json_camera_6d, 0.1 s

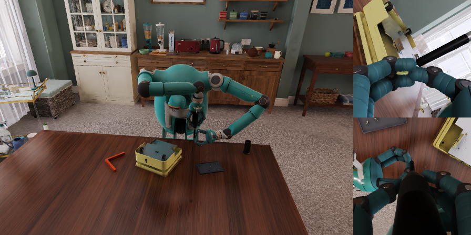R 115 37 1422, -4 89 46, -100 -2 -6, 23, tips 0 -20 146, 12 20 146, -12 19 147. L 107 136 1475, -97 12 -23, -15 -98 11, 0, tips 0 4 129, 12 -3 130, -12 -3 130. Base. Camera 922, 1 -89 -46
{"right": {"position": [0.115, 0.037, 1.422], "rotation": [0.049, 0.465, -0.884, -0.998, -0.017, -0.064], "gripper": 0.023, "thumb": [0.000, -0.020, 0.146], "index": [0.012, 0.020, 0.146], "middle": [-0.012, 0.019, 0.147]}, "left": {"position": [0.107, 0.136, 1.475], "rotation": [0.210, -0.138, -0.968, -0.148, -0.983, 0.108], "gripper": 0.000, "thumb": [0.000, 0.004, 0.129], "index": [0.012, -0.003, 0.130], "middle": [-0.012, -0.003, 0.130]}, "base": [0.000, 0.000, 0.000]}

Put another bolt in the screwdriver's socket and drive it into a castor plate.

{"right": {"position": [0.114, 0.035, 1.423], "rotation": [0.497, 0.408, -0.766, -0.867, 0.189, -0.462], "gripper": 0.008, "thumb": [0.000, 0.011, 0.130], "index": [0.012, -0.006, 0.134], "middle": [-0.012, -0.006, 0.135]}, "left": {"position": [0.107, 0.136, 1.476], "rotation": [0.209, -0.138, -0.968, -0.148, -0.983, 0.108], "gripper": 0.000, "thumb": [0.000, 0.000, 0.127], "index": [0.012, 0.000, 0.128], "middle": [-0.012, 0.000, 0.129]}, "base": [0.000, 0.000, 0.000]}
